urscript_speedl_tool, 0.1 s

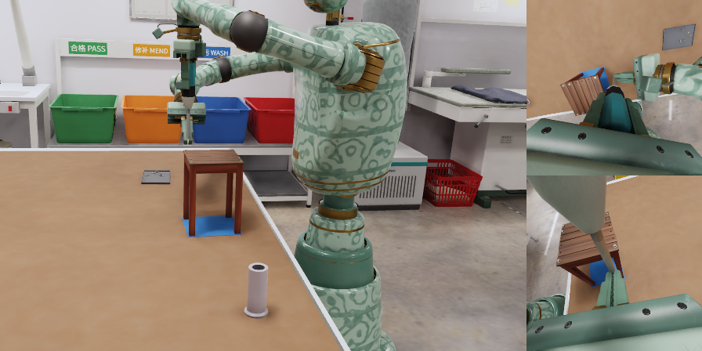R -197 374 1596, 15 64 -75, -98 -1 -20, 2. L -196 214 1583, 1 100 0, 23 -1 97, 34. Base. Camera 588, 1 28 96, 100 -5 0

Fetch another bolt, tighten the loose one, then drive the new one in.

speedl(in_tool([0.000, 0.000, 0.000, 0.00, 0.00, 0.00]), a=5) # right
rq_move(254) # right
speedl(in_tool([-0.005, -0.001, 0.003, 0.00, 0.00, 0.00]), a=5) # left
rq_move(255) # left
set_base([0.000, 0.000, 0.00])
